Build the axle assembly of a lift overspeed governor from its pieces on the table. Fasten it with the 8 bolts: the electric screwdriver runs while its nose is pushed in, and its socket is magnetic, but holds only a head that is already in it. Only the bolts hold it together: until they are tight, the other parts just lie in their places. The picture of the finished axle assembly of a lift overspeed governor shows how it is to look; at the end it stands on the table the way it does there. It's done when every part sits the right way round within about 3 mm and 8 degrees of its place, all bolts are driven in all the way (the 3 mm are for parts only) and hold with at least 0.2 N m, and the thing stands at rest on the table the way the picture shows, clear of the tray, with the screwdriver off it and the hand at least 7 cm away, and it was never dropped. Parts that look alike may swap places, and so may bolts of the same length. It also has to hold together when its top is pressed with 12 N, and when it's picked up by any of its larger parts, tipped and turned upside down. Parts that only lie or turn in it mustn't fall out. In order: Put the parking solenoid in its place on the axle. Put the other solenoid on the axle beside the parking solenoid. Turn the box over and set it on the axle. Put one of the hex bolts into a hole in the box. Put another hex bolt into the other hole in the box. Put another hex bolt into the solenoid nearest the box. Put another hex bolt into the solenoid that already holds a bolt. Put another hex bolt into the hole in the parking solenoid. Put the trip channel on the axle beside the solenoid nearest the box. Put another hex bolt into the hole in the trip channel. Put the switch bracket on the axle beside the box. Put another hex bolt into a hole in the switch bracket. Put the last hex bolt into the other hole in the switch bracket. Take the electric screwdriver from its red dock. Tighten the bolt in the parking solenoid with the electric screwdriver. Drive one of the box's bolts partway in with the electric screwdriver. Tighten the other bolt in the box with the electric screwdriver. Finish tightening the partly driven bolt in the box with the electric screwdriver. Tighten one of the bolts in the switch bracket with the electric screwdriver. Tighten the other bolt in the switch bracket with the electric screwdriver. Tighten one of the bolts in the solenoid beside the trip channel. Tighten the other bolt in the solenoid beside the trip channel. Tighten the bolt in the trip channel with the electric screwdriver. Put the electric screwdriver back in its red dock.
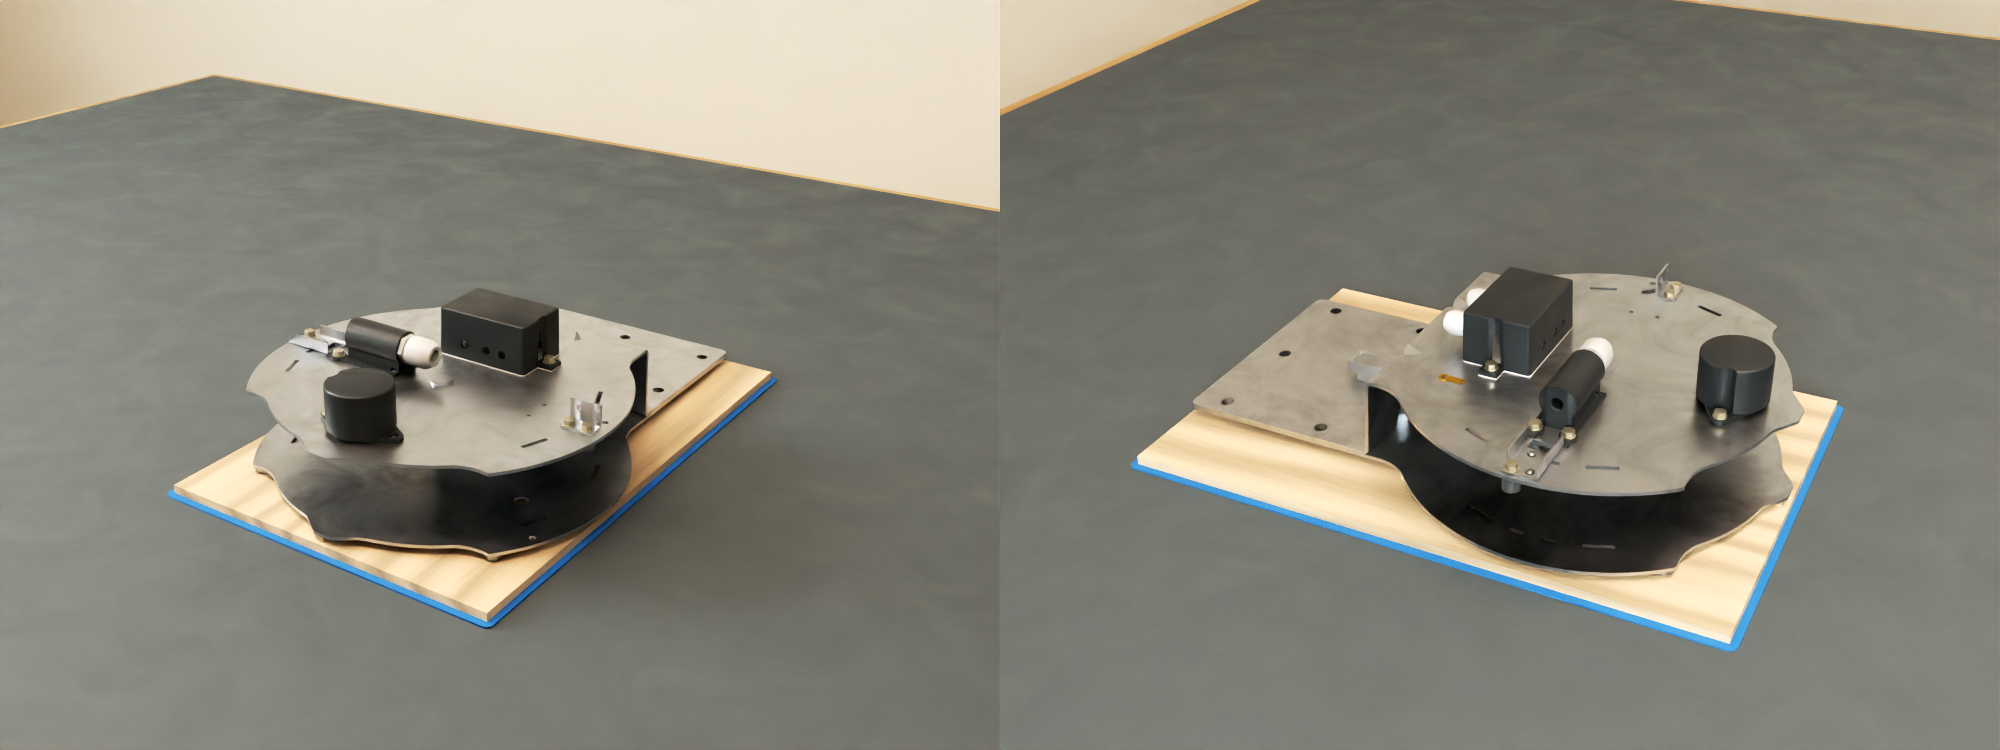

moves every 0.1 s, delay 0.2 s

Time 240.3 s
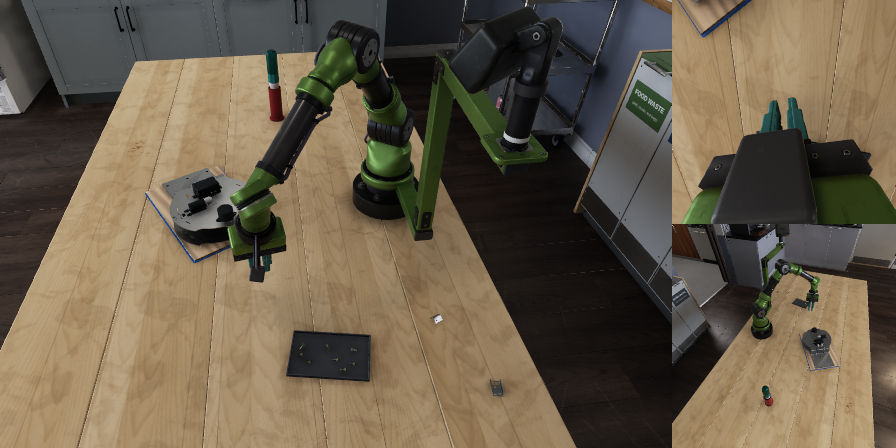C541 R467670409489596527592500540013e511575449

R510502484498482499500
R509502484498482499500
R509502482499482499500
R509502481499482499500
R508504482499482499500
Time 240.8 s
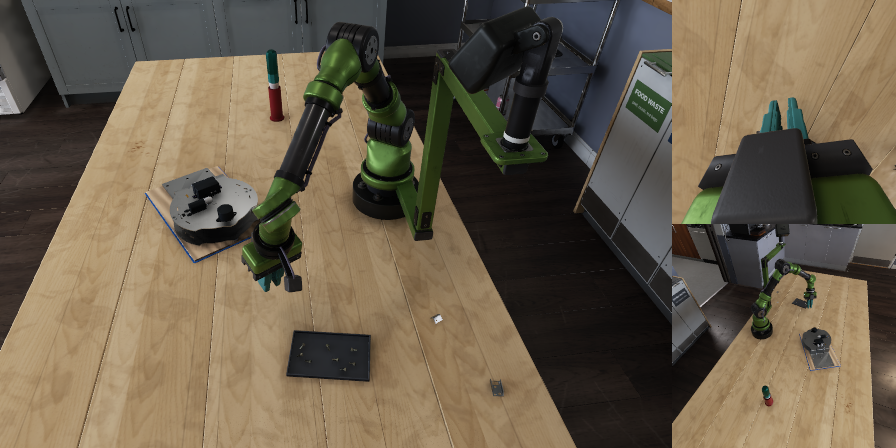C541 R472671400482596519573500569013e511576449

R509505482499482499500
R510505482499482499500
R510504482498482498500
R510504483499482498500
R509504483499482499500
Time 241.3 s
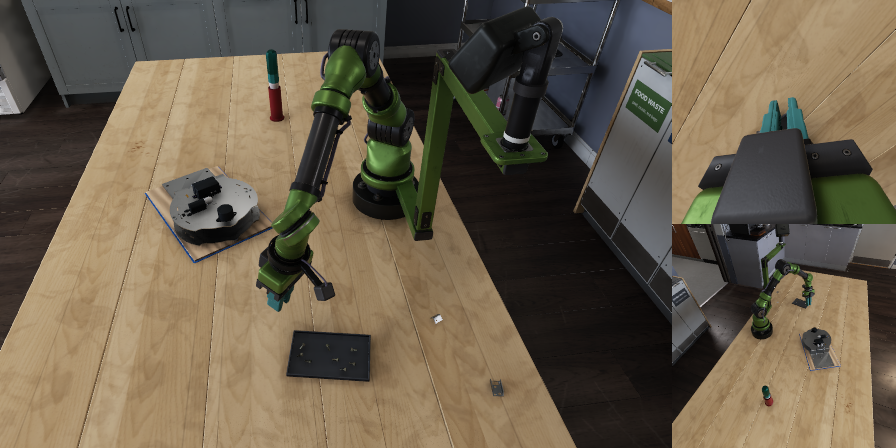C541 R477674390479597510545500590013e511577447

R509504483499482499500
R509504483499482498500
R509505483500482498500
R509505482500483498500
R510504483500483499500
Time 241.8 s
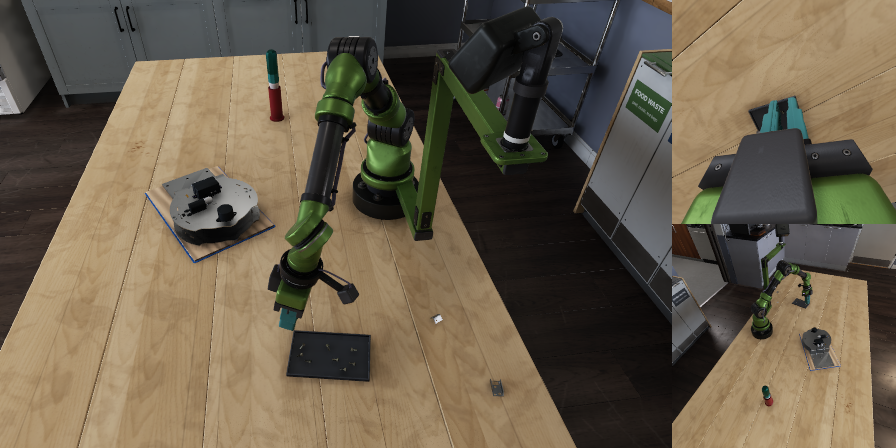C541 R483676380480598503511500599013e510580444

R509503485499485499500
R507503488499488499500
R504502492500492499500
R503501495500495499500
R502500497
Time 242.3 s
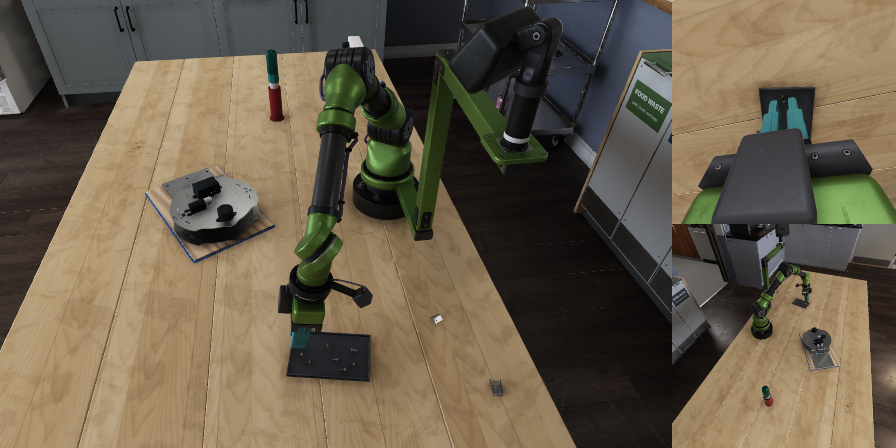C541 R487678374482598498488500599013e509583442

R500500499500499500500
R500500500
hold
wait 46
R502500500500502500500
R504501500500504501500
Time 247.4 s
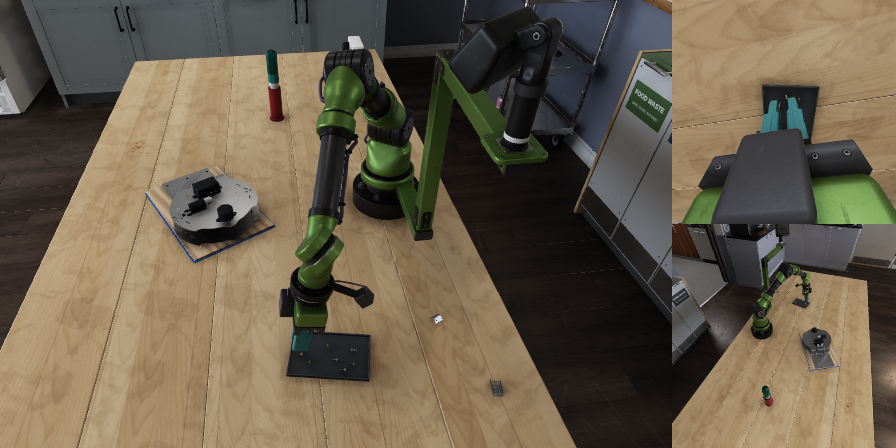C541 R487678373482598498487500599013e509583441

R507501499500506502500e502501498
R510502499500509503500e501502497
R513503498500512504500e504503495
R516503498500514505500e506504493
R517504498500514505500
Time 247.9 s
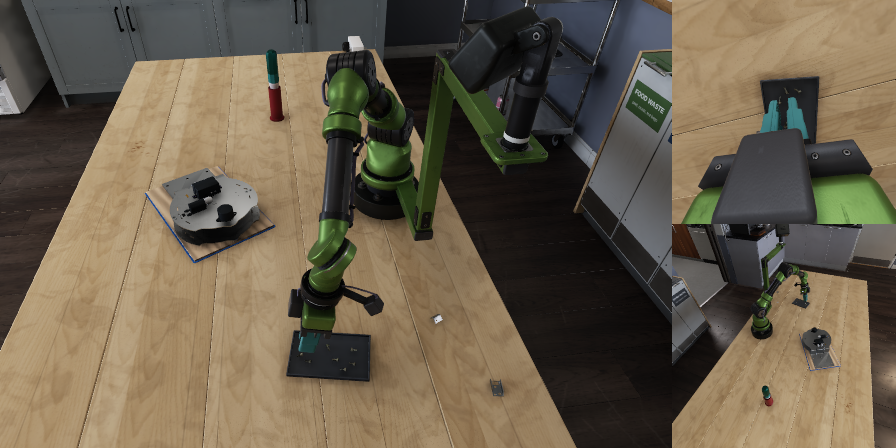C541 R492679373477597501504500600013e511584440

R516505498501514504500e505507491
R513505499501512503500
R510504500501510503500e502507493
R508504500500508503500
R505503500500505502500e499504496
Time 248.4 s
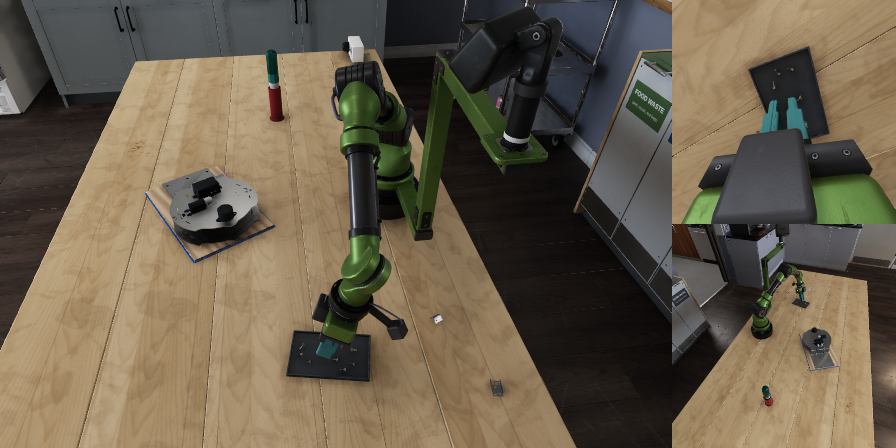C541 R499681372471595508525500597013e514587435

R503501500501503500500
hold
R500500500500500500500
hold
hold
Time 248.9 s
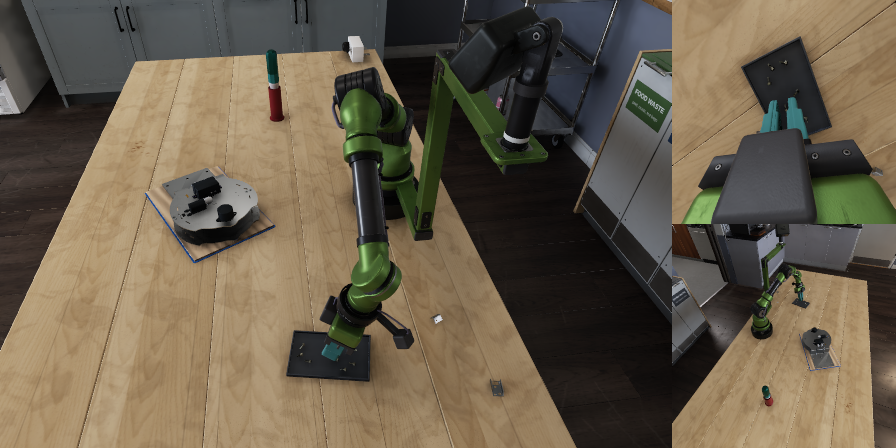C541 R501682372470595510531500595013e514589434

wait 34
R500502500499499498500
R500505500498497496503e489501504
R499507500498495494500
R499508499498494493500
R500507499498495493500
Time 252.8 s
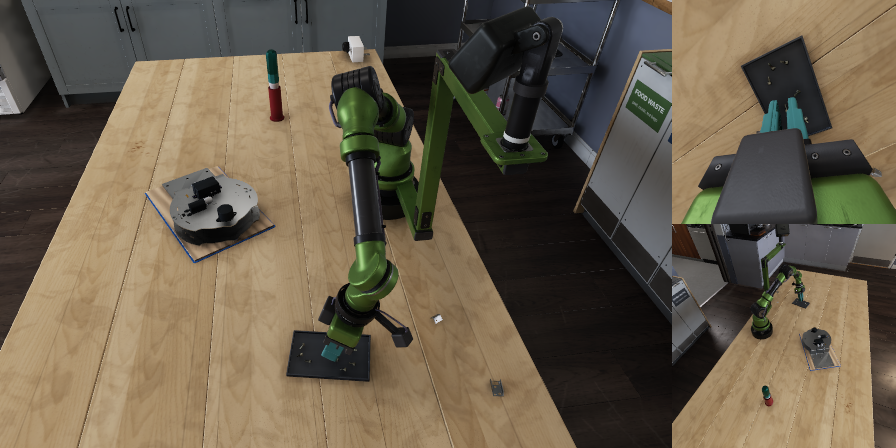C541 R501684372475597507527500596013e510589435

R500505500499496495495
R499503500499498497500
R500501500
R501500500500500500500
hold
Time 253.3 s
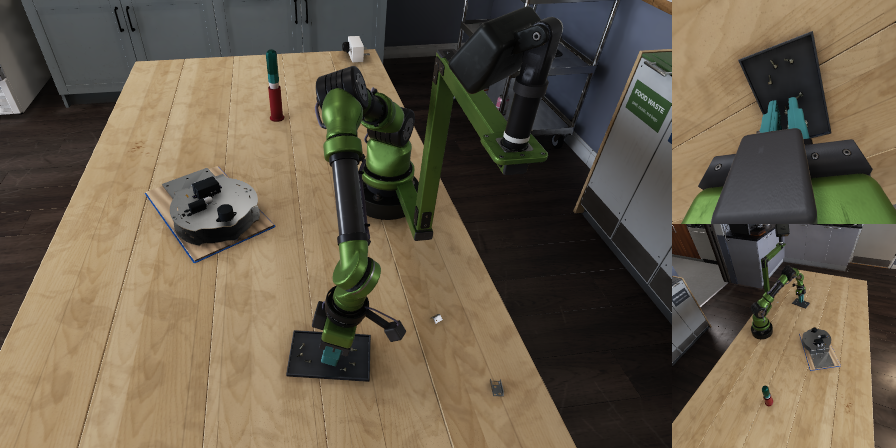C541 R500686372483598503521501598011e506590437

hold
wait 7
R500501500
R500504500
R500505501
R500505501
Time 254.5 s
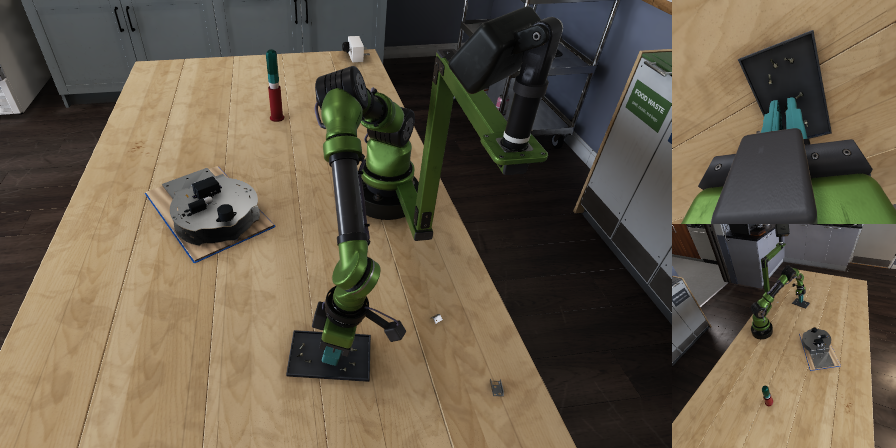C541 R501687372482598503521501598011e506590437

R500504500
hold
R500502499
R500502500
R500500500
hold
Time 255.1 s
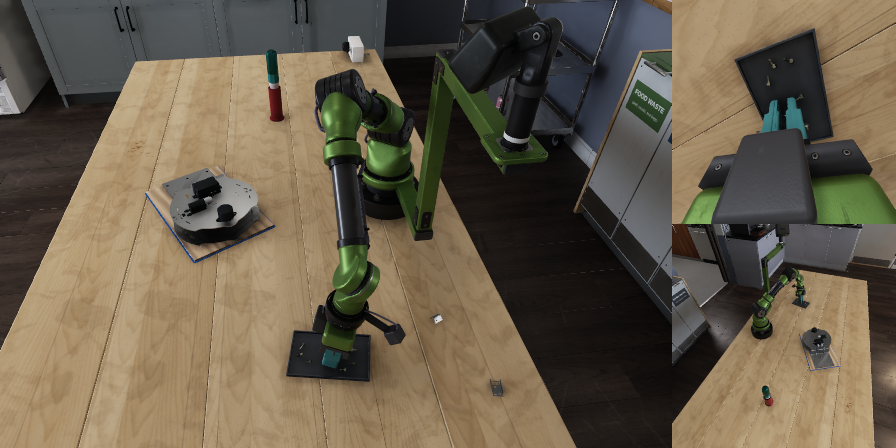C541 R501688372482598503521501598011e506591436

R500500500
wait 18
R500500500500500500489
hold
hold
hold
hold
hold
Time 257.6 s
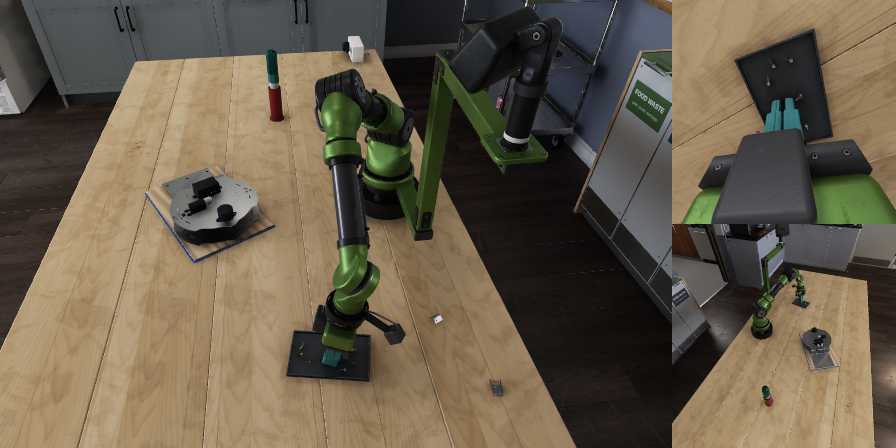C541 R501688372482598503521501598006e506591436

hold
hold
hold
Re507498499
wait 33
R499496500
R499489500
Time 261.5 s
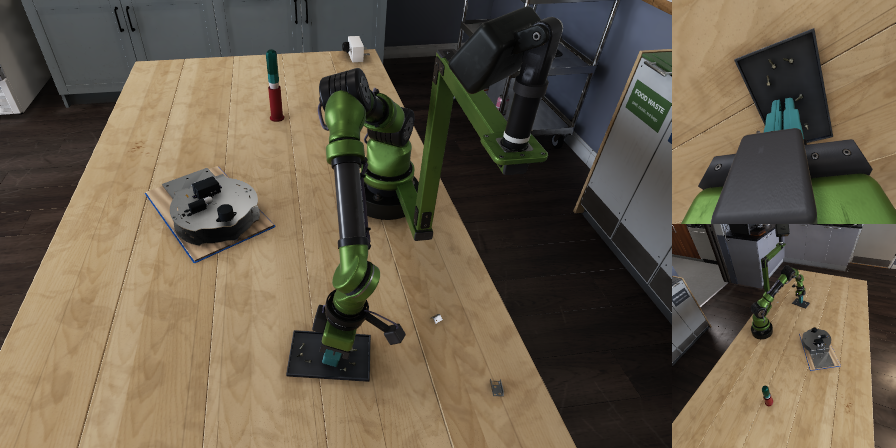C541 R501688372482598503521501598006e507590436

R498485503
R496484506500501500500
R492487513500502500500
R488491520501504500500
R485492527501505500500
